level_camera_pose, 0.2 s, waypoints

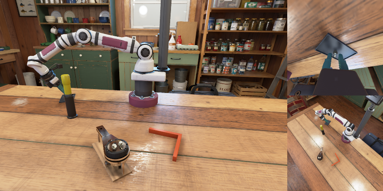R -456 366 898, 33 85 40, -76 -1 65, 19. Camera 395, 0 38 93, 100 -1 0
R386591475533585540424499565019

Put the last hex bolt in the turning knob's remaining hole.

R386593474532585541423499563019
